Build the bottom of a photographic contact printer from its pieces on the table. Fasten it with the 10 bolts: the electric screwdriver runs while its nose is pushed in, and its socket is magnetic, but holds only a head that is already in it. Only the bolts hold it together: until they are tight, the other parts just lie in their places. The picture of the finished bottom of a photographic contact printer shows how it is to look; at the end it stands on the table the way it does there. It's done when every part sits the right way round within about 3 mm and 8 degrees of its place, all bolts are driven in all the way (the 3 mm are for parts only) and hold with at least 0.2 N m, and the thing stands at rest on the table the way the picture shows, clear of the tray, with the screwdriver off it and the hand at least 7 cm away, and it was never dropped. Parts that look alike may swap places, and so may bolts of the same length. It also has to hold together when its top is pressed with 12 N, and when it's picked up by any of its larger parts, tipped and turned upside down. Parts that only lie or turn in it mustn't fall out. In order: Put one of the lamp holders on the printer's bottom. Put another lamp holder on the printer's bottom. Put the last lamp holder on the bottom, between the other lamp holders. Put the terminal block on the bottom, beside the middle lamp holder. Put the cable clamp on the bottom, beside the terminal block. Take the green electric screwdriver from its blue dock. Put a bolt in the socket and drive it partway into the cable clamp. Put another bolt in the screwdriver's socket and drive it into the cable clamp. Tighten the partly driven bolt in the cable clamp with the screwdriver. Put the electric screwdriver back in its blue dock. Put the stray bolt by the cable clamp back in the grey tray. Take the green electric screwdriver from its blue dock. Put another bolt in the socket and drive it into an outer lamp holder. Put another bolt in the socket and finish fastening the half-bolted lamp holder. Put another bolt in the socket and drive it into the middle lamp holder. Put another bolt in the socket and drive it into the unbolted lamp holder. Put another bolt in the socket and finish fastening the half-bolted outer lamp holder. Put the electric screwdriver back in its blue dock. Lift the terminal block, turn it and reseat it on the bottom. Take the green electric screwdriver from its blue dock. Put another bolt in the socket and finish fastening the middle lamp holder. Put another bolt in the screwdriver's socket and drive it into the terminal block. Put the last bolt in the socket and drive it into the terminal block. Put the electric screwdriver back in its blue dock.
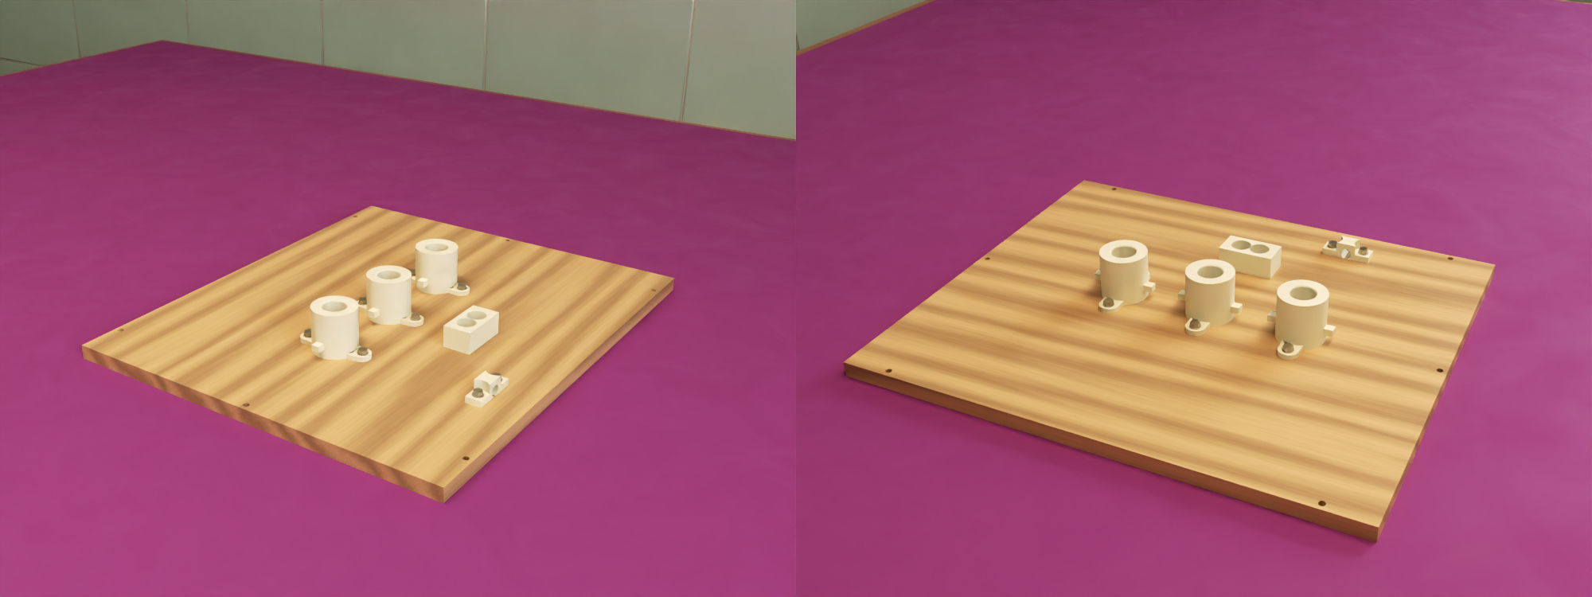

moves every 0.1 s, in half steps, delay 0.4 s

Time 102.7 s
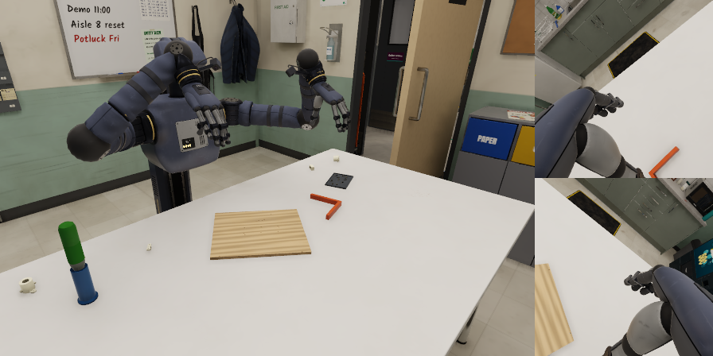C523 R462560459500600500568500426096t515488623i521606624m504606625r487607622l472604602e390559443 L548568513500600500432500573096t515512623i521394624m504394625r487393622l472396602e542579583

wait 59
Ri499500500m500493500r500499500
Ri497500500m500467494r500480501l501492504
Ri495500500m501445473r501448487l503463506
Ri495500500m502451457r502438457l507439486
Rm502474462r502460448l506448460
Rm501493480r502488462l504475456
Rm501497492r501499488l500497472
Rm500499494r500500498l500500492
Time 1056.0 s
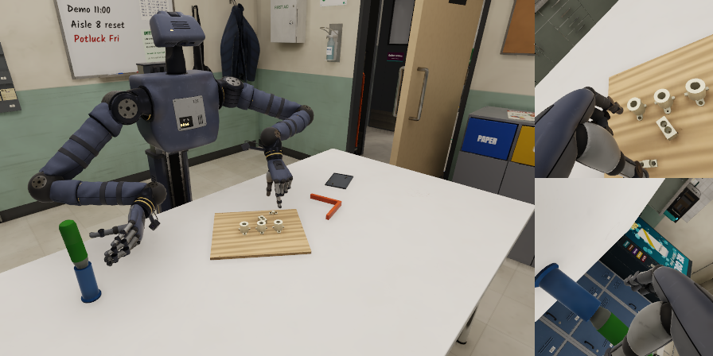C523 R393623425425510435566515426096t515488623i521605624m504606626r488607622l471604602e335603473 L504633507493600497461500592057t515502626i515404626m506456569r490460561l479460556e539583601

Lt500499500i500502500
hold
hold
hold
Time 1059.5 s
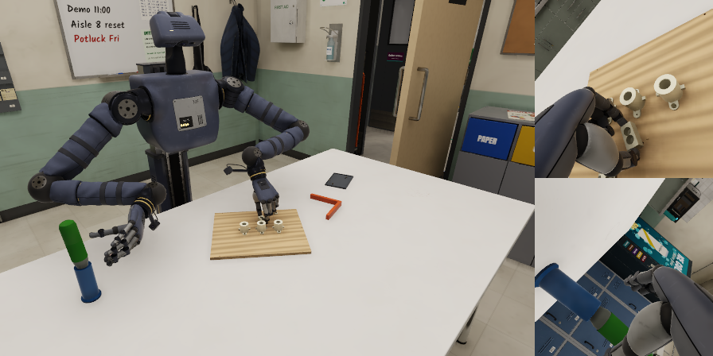C523 R393623425425510435566515426096t515488623i521605624m504606626r488607622l471604602e335603473 L495649502503600500455501589019t515476625i515430625m506456574r490459566l479461560e533594587

L500494500t501490498i501509498m500500497r500500497
L500488500m500500497l500500498
L500478500m500500497r500499497l500500498
L498474501t501491498i501508498m500500497l500500498
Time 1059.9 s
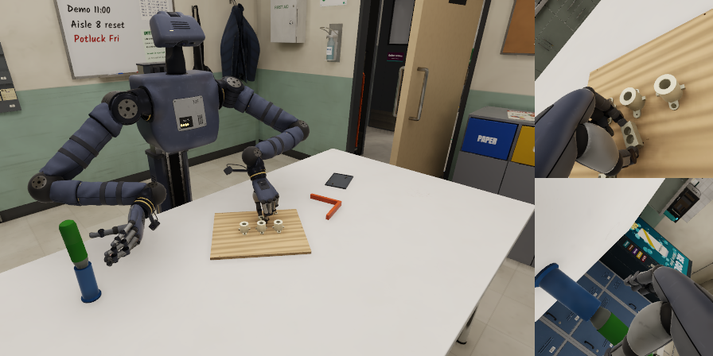C523 R393623425425510435566515426096t515488623i521605624m504606626r488607622l471604602e335603473 L495649502503600500455501589015t515474624i516431625m506456571r490459563l479461557e533594587

L498476501t500493499i500506499m500500497r500499497l500499498
L500482500t500494499i500505499
Lr500499499
Lt501496499i501504499m500500501r500500501
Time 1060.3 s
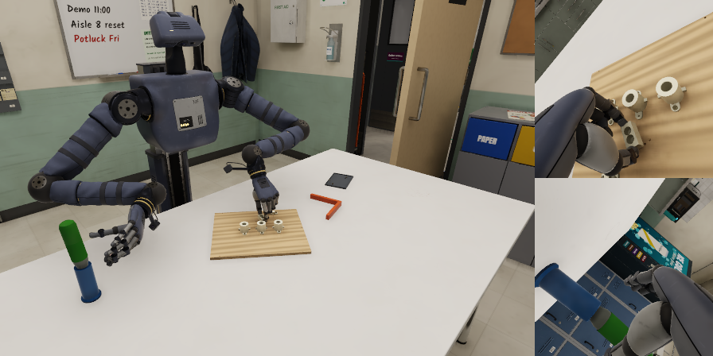C523 R393623425425510435566515426096t515488623i521605624m504606626r488607622l471604602e335603473 L495646502503600500455501589015t515474624i516431625m506456567r490459560l479461554e534593587

L500500500t500497499i500503499m500500502r500500502l500500502
Lt500498500i500502500m500500503r500501503
Lt500495499i500505499m500500503l500500502
Lt501491498i501510498m500500501
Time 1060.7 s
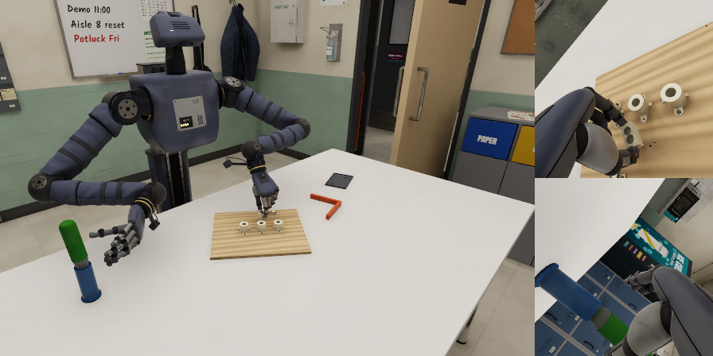C523 R392623425425510435566515426096t515488623i521605624m504606626r488607622l471604602e335603473 L495642502503600500455501589016t515474624i515431625m506456564r490458557l479460552e534592587

Lm500500498r500499498l500499499
Li501508498m500500497l500499498
Lt500493499i501507499m500500497r500499497
Lt500494499i501506499m500499498l500500499
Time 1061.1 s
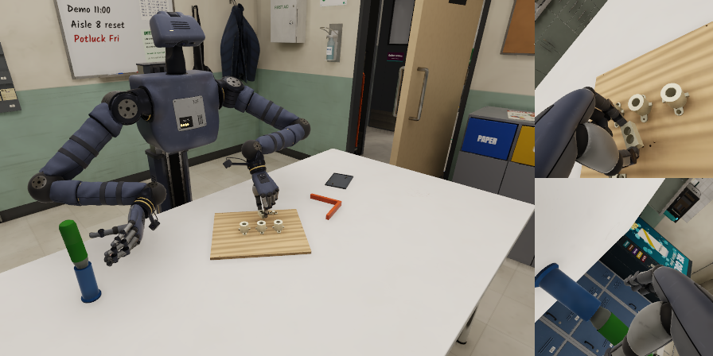C523 R393623425425510435566515426096t515488623i521605624m504606626r488607622l471604602e335603473 L495642502503600500455501589016t515474624i515430625m506456567r490459560l479460554e534592587

Lm500499500
Lt500496499i501504499m500500501r500500501
Lt500497499i501503499m500501502l500500501
Lt500498500i500502500m500501503r500501502l500501502
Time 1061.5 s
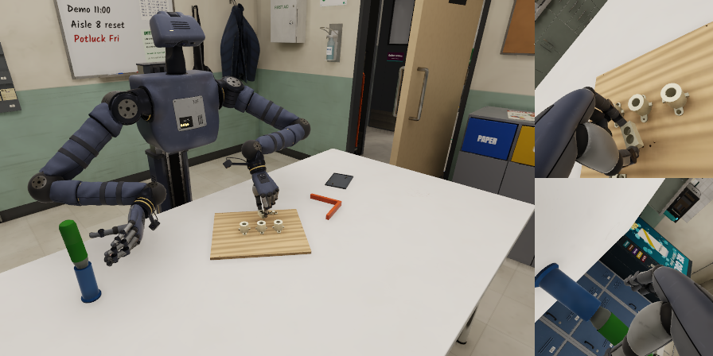C523 R393623425425510435566515426096t515488623i521605624m504606626r488607622l471604602e335603473 L495642502503600500455501589015t515474624i515431625m506456565r490458558l479459553e534592587

L500500500500506500500t500496499i500504499r500501502l500501502
L500498500500514500500t501491498i501509498
L500496500500524500500t501490498i502510498m500499498r499499499l500499499e512478514
L501496502500536500500r500499498
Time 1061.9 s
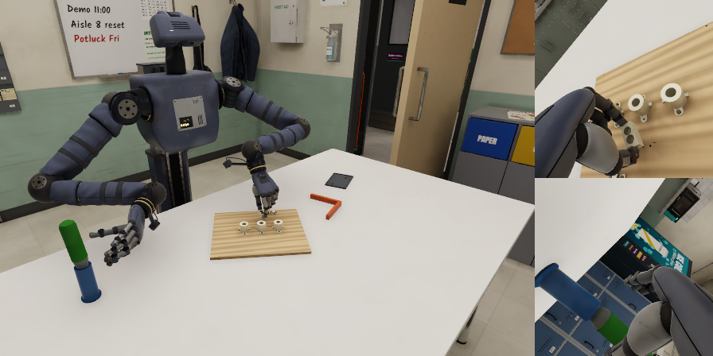C523 R393623425425510435566515426096t515488623i521605624m504606626r488607622l471604602e335603473 L495642502503600500455501589016t515474624i515431625m506456565r490458558l478459552e534592587

L499496503500548500500i501510498m500500497r500499497l501499498
L497494504500558500500t500492498i500508498m500500498l500499498
L498492501498562501500t500493499i500507499m500499498
L498494501499564503500t500494499i500505499
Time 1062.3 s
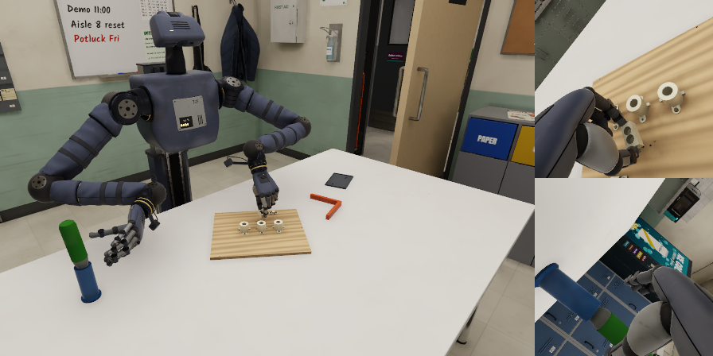C523 R392623425425510435566515426096t515488623i521605624m504606626r488607622l471604602e335603473 L495642502503600500464501593015t515474624i515431625m506456567r490458560l478460554e535590588

L498496501501564502500t501496499i501504499m500500501r500500501l501501501e517448498
L497494499501564502500t501497499i501503499m500501503r500501502l501501502
L498492501500564500500t500498500m500501504r500501503l501501503
L498492501500564500500t500495499i501505499m500501503
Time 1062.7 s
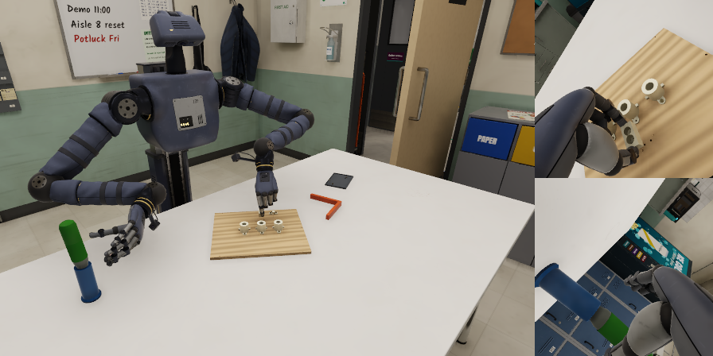C523 R393623425425510435566515426096t515488623i521605624m504606626r488607622l471604602e335603473 L494641502503600499504501600016t515474624i515431625m506455564r490458557l478458551e539582593

L498492501500564500500t500490498i501509499m500500501
L497494499501564502500t501487497i501512498m500500498r500499499l500500499
L497494499501564502500t501488497i501511498r500499497l500500498
L496494500501566502500t501491498i501509498m500500497
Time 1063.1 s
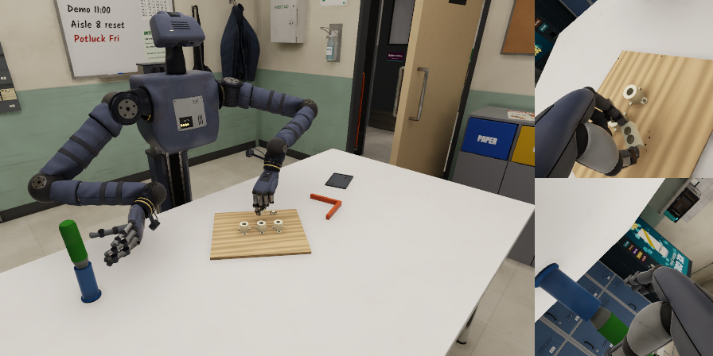C523 R393623425425510435566515426096t515488623i521605624m504606626r488607622l471604602e335603473 L494640502502600499549500587016t515475624i515431625m506456566r490458559l479459553e542572591

L496498502500562500500t501494499i501506499m500499498l500499498
L496502502500556500500t500495499i500504499m500499500l500499500
L498512501500544500500t500496499i500503499m500500502r500500501l500500501
L498522501500534500500t500497499i500503499m500501503r500501503l500501502
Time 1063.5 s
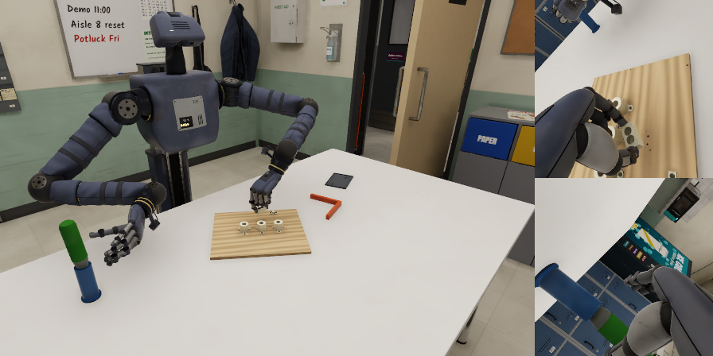C523 R393623425425510435566515426096t515488623i521605624m504606626r488607622l471604602e335603473 L493639502501600498583500556015t515474624i515431625m506456566r490458559l479459553e541572586

L498528501500520500500t500498500i500502500m500501503r500501503l500501503e491510478
L499530498500508500500t501497500i501504500m500500503r500501503
L502526499t501492499i501508499m500500501r500500501
L501520502t501494499i501506499m500500499r500500499l500500499
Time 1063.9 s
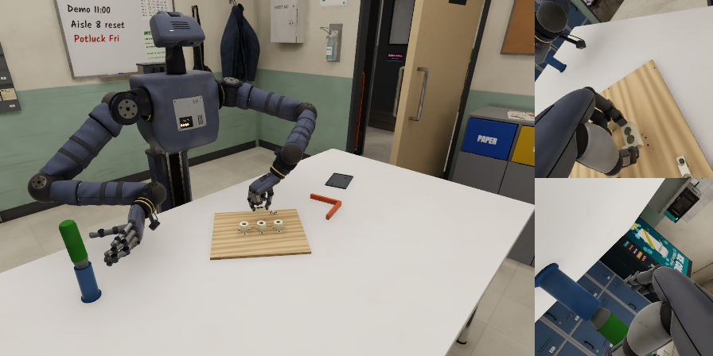C523 R392623425425510435566515426096t515488623i521605624m504606626r488607622l471604602e335603473 L493639502499600498598501519016t515474624i515430625m506455565r490458557l479459552e539575578

L500512500t500495499i500505499
Lt500496499i500504499m500499500
L500500500t500497499i500503499m500500502r500500501l501500501
Lr500500502
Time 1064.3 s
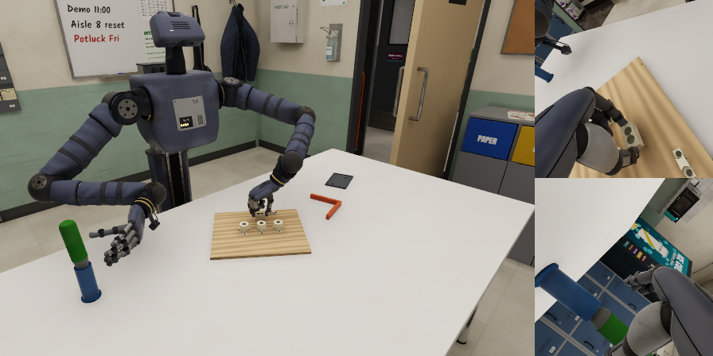C523 R392623425425510435566515426096t515488623i521605624m504606626r488607622l471604602e335603473 L493645502499600498600501509016t515474625i515431626m506456568r490459561l478460555e537578575

Lt500498500m500501502r500500502l500501502
Li501503500m500500502r500501502l500501502
Lt500496499i501504499
L500500500500502500500
hold
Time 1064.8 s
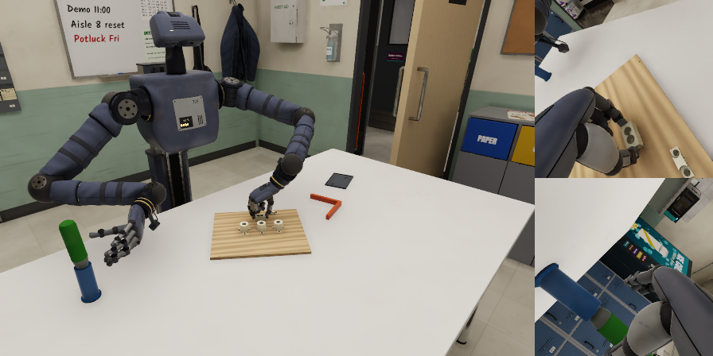C523 R392623425425510435566515426096t515488623i521605624m504606626r488607622l471604602e335603473 L492647502499600498600501510016t515474624i515430625m507456569r490459561l479460555e537578575

Lt500495499i500505499
Lt501490498i501510498m500500499r500499499l500499499
L500502500502500499500t501486497i501514497m500500497r500500497l500500498
L497504499504502500500l501499498
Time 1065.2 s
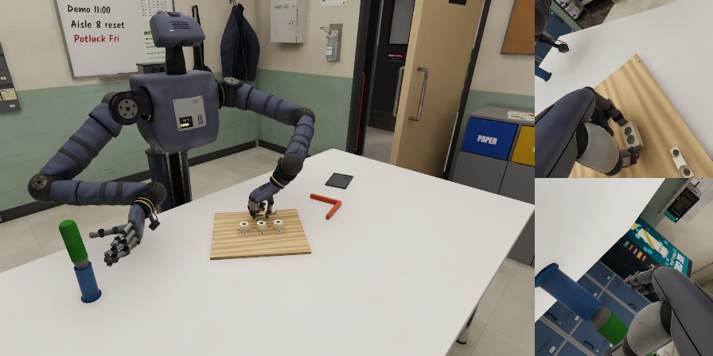C523 R393623425425510435566515426096t515488623i521605624m504606626r488607622l471604602e335603473 L493647502499600498600501509016t515475624i515430625m507456570r490460563l479461557e537578575

L499506498506502499500t501488497i502511498m500500497r500500497l501499498
L500508500t500491498i501509498m500500497r500499497l500499498
L500508500503500501500t500493499i501506499m500500497l500500498
Lt500495499i500505499m500499499r499499499l500500499
L500502500t500496499i501504499m500500501r499499501
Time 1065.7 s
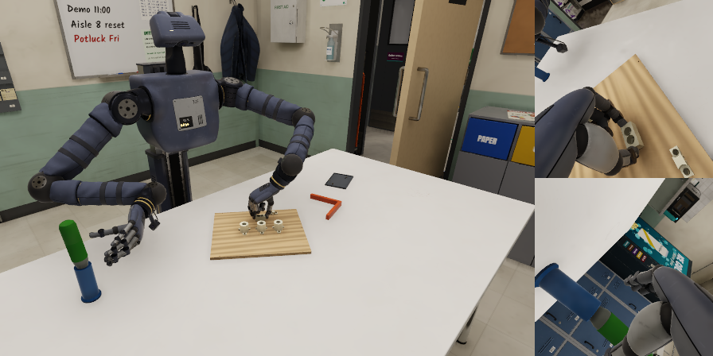C523 R393623425425510435566515426096t515488623i521605624m504606626r488607622l471604602e335603473 L492647502499600500600501508015t515474624i515431625m507456568r490460560l479460555e536579574

Li500503499m500500503r500500502l500500502
Lt500497500i500503500m500500503r500500503
Lt500495499i501505499m500500503r500501503l500501503
Lt500492499i501508499m500500501r500500501l500500501
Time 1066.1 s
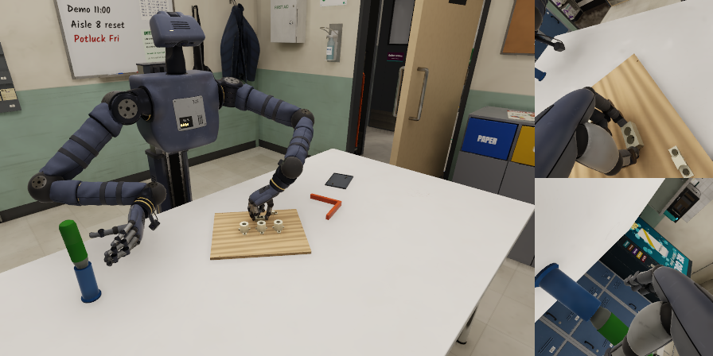C523 R392623425425510435566515426096t515488623i521605624m504606626r488607622l471604602e335603473 L492648502499600502600501508016t515474625i515431625m507456565r490459558l479459553e536579572

Li501507499m500500499r500500499l500500499
Lt500494499i501505499
Lt500496499i501504499
Li500503499m500500501l501500501
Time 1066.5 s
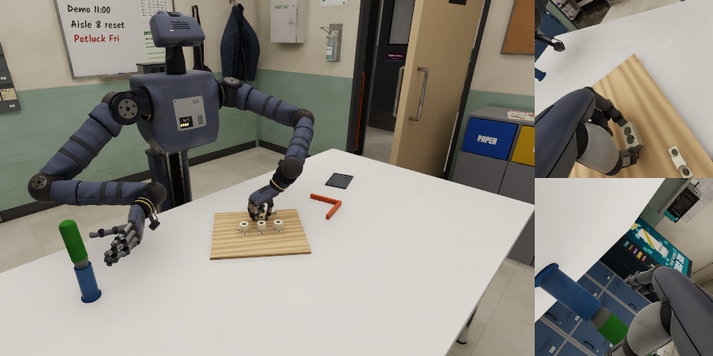C523 R392623425425510435566515426096t515488623i521605624m504606626r488607622l471604602e335603473 L492649502499600502600501508016t515475625i515431625m507456568r490459561l479460555e536579572

Lt500497499m500500502r500500501
Li500503500m500500503r500500502l500501502
Lt500496499i501505499
L500500500m500500501
Lt500499500i500501500m500500499r500500499l500499499
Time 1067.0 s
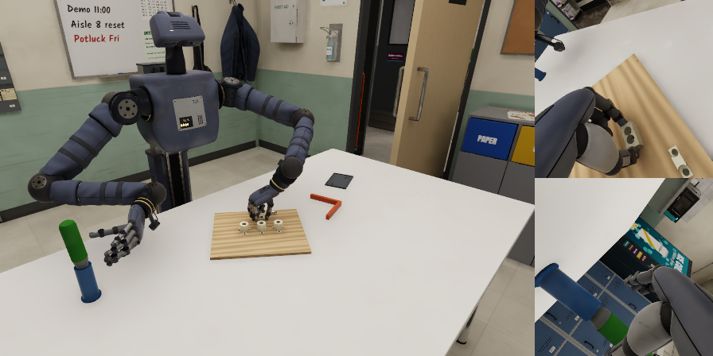C523 R392623425425510435566515426096t515488623i521605624m504606626r488607622l471604602e335603473 L492649502499600502600501508016t515474625i515430625m507456568r490459560l479460555e536579572

Lt500501500i500499500
Lt500502500i500497500
Lt500504500i500496500
Lt500505500i500495500l501500500
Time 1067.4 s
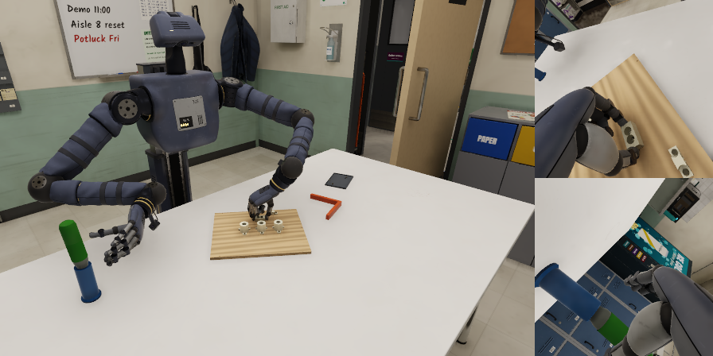C523 R392623425425510435566515426096t515488623i521605624m504606626r488607622l471604602e335603473 L492649502499600502600501508017t515475624i515430625m507456569r490459561l478460556e536579572

Lt500507500i500495500m500500502r500501502l501501502
Lm500500504r500501504l500501503
Lr500500502l500500502
Lm499500503r500500503l500500502
hold
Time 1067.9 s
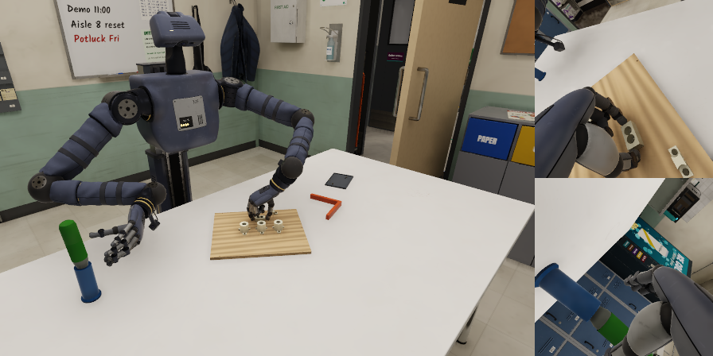C523 R393623425425510435566515426096t515488623i521605624m504606626r488607622l471604602e335603473 L492649502499600502600501508024t515480624i515425625m507456569r490459561l479460555e536579572

Lm500500501
hold
Ll500500501
hold
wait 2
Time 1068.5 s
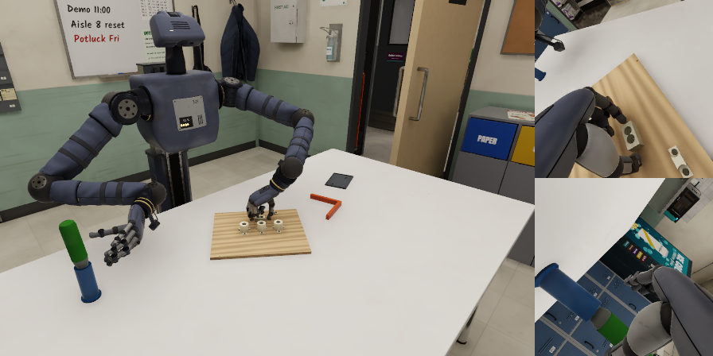C523 R393623425425510435566515426096t515488623i521605624m504606626r488607622l471604602e335603473 L492649502499600502600501508029t515484624i515423625m506456574r490460566l479461560e536579572

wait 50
R503500505497498499500 L501498502
R510504520487492493500 L498490501
R515508533480486488500 L500482500
R510506524486488491500 L504472503500498500500
L512466505501494502500
R500500500 L530466509502486504500
L549472515504476507500e517482541
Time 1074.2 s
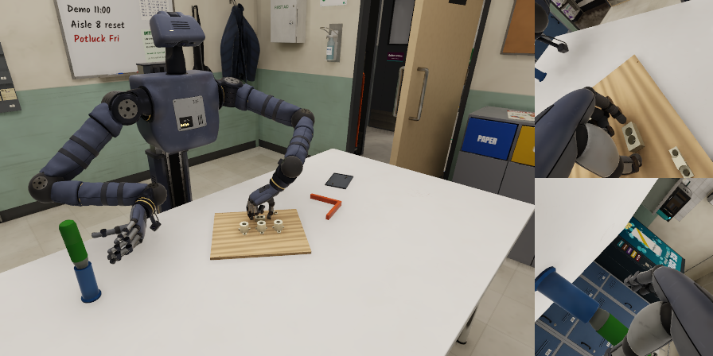C523 R394624427428508431569509428096t515488623i521605624m504606626r488607622l471604602e334603474 L492647502499600502600501508029t515484624i515423625m506456574r490460566l479461560e536579573

L572482526506466512500
L589492537507456514500
L598500546507452514500
L598502550507450514500e511494582
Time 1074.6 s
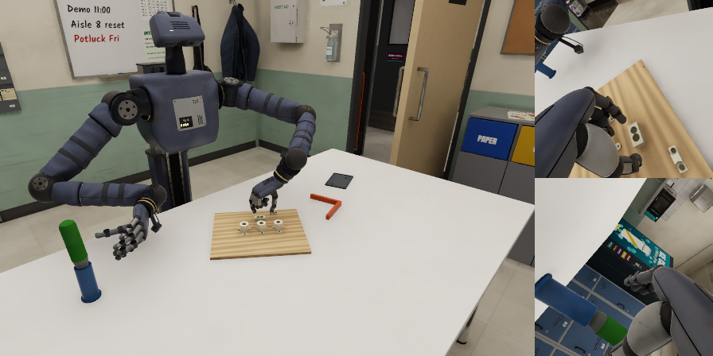C523 R395624429431508428572504431096t515488623i521605624m504606626r488607622l471604602e333604475 L496641504497600503599502515029t515484624i515423625m506456574r490460566l479461560e538576576

L597504553506452512500
L595504557506454511500
L593506562506454508500
L591506563505456506500e495488568
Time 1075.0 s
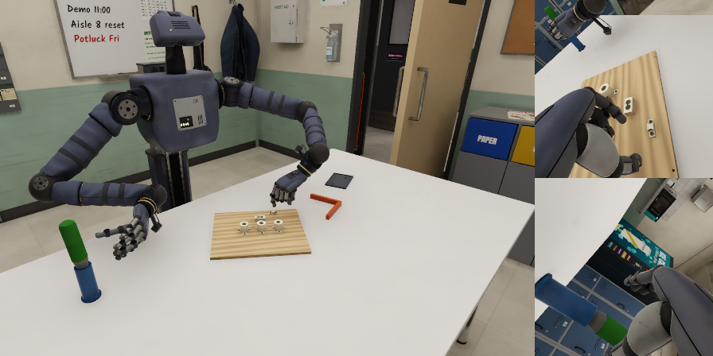C523 R395624429431508428572504431096t515488623i521605624m504606626r488607622l471604602e333604475 L515639512486599505588511546029t515484624i515423625m506456574r490460566l479461560e541575591

L588506565505458506500
L584506567505458504500
L580506571504460503500
L580504576503462501500
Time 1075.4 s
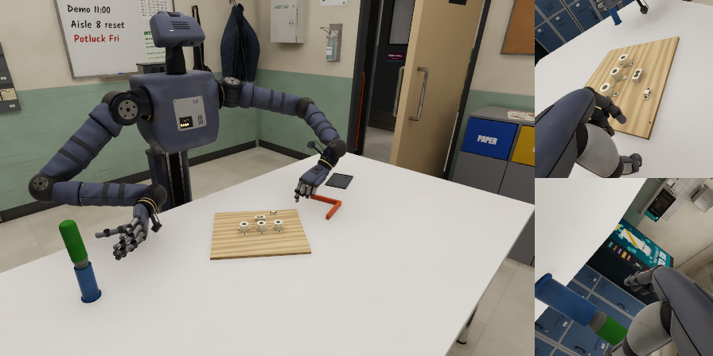C523 R395624429431508428572504431096t515488623i521605624m504606626r488607622l471604602e333604475 L535640524477597503566514574029t515484624i515423625m506456574r490460566l479461560e542574608

L577504579504464500500e487480554
L575502583504462500500
L570500583503464501500
L567502585502464499500
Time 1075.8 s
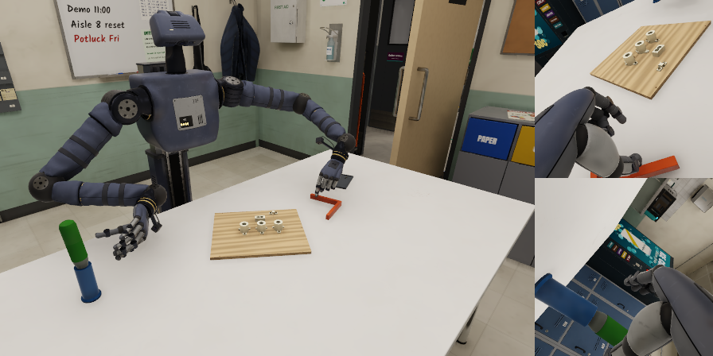C523 R395624429431508428572504431096t515488623i521605624m504606626r488607622l471604602e333604475 L552641539473596498540513590029t515484624i515423625m506456574r490460566l479461560e540572621

L563504587504466498500
L562502589504466495500
L561500592504468495500
L559502596503468494500
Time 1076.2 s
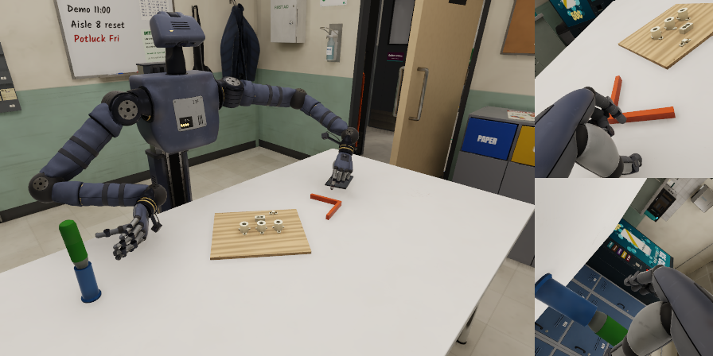C523 R395624429431508428572504431096t515488623i521605624m504606626r488607622l471604602e333604475 L568641556474596493514511598029t515484624i515423625m506456574r490460566l479461560e536568632

L554506596502468495500
L548506592502470495500
L543504583504472495500
L537502571504476495500
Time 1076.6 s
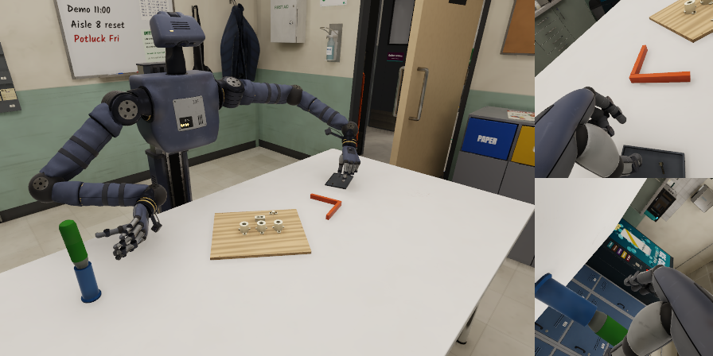C523 R395624429431508428572504431096t515488623i521605624m504606626r488607622l471604602e333604475 L582642575479597490490508599029t515484624i515423625m506456574r490460566l479461560e533566641

L529502551503484496500
L518502531501490497500
L509502513
hold
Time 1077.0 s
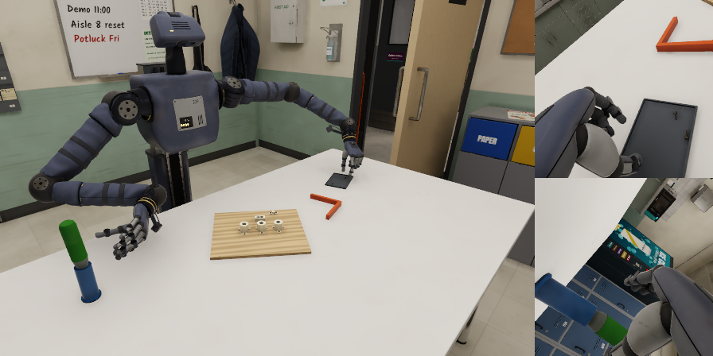C523 R395624429431508428572504431096t515488623i521605624m504606626r488607622l471604602e333604475 L592643594485598488469507595029t515484624i515423625m506456574r490460566l479461560e529563647

hold
hold
hold
hold
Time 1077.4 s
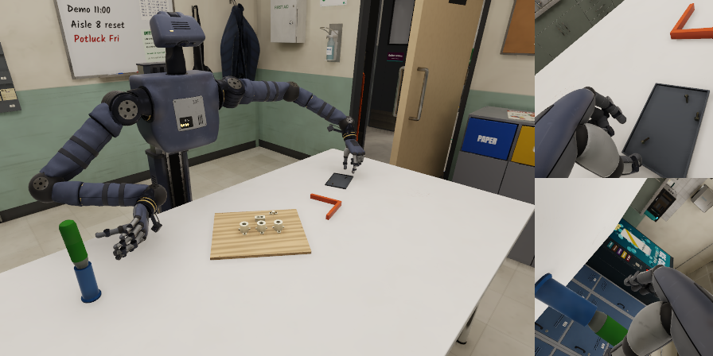C523 R395624429431508428572504431096t515488623i521605624m504606626r488607622l471604602e333604475 L596643600487598487463507593029t515484624i515423625m506456574r490460566l479461560e528563648

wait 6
R498500496
R493498490
R483498480
R471500470e477462487
R461502459
R455500451
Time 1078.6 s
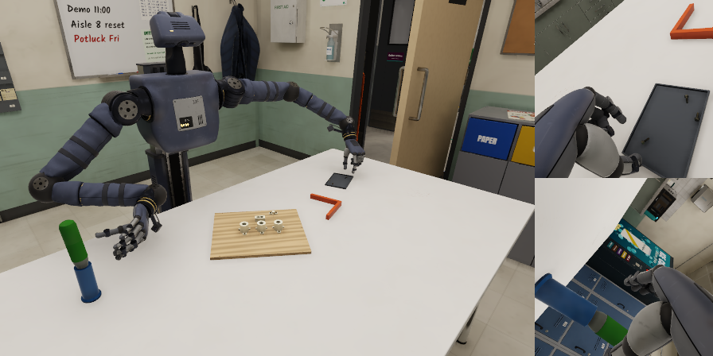C523 R395624429431508428572504431096t515488623i521605624m504606626r488607622l471604602e333604475 L596643600487598487463507593029t515484624i515423625m506456574r490460566l479461560e529563648

R452500451
R455500451
R458500454
R463500459
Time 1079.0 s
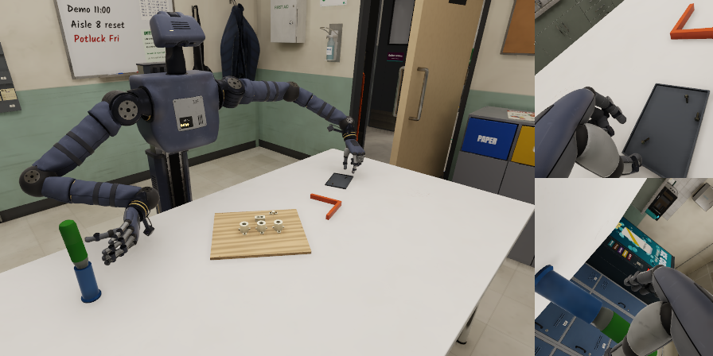C523 R389624423430507428572504431096t515488623i521605624m504606626r488607622l471604602e329597473 L596643600487598487463507593029t515484624i515423625m506456574r490460566l479461560e529563648

R469500466
R477500478
R485500488
R489500492
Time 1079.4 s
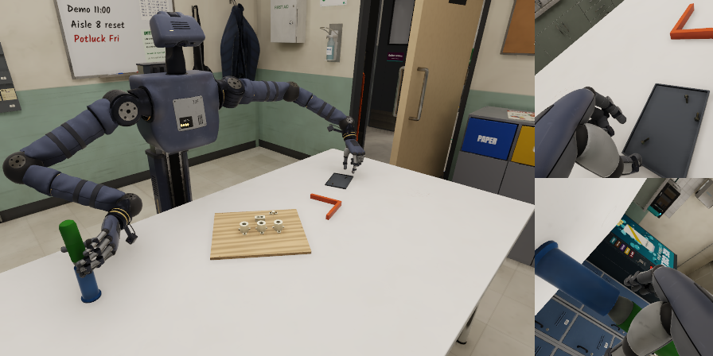C523 R379624412430507429572504431096t515488623i521605624m504606626r488607622l471604602e323585470 L596643600487598487463507593029t515484624i515423625m506456574r490460566l479461560e529563648

R493500495
hold
hold
hold
